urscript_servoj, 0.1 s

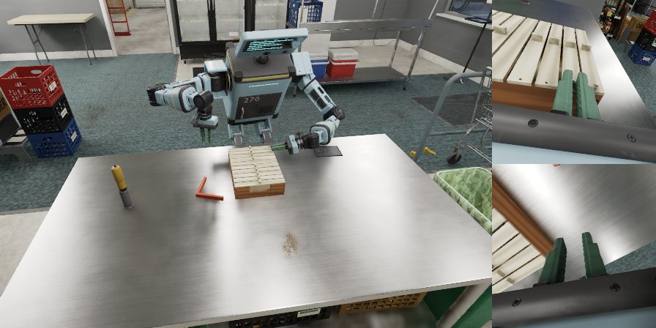R joints 114 76 -74 123 -86 99 -104, 409 -370 940, 1 -1 -100, -49 -87 1, 22. L joints 74 32 -64 96 -52 49 -79, 445 -29 850, -20 -96 -18, -98 21 0, 6. Torso joints 368. Base. Camera 1619 -505 1681, -77 21 -60, 27 96 0
servoj([1.9934, 1.3274, -1.2994, 2.1421, -1.4993, 1.7351, -1.8158]) # right
rq_move(205) # right
servoj([1.2925, 0.5602, -1.1116, 1.6726, -0.9133, 0.8589, -1.3759]) # left
rq_move(241) # left
set_torso([0.368])
set_base([0.000, 0.000, 0.0000])

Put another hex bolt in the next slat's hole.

rq_move(208) # left
set_base([0.000, 0.000, 0.0002])
